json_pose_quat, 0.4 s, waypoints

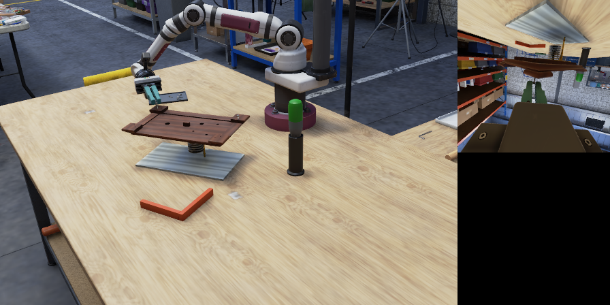R 421 -116 149, 24 96 -11, -97 24 -1, 6. Camera 957 1205 667, -45 -77 -45, -84 53 -6
{"arm": {"position": [0.421, -0.116, 0.149], "rotation": [0.526, -0.462, 0.585, 0.410], "gripper": 0.006}}

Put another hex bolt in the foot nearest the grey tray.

{"arm": {"position": [0.420, -0.115, 0.152], "rotation": [0.525, -0.463, 0.587, 0.408], "gripper": 0.000}}
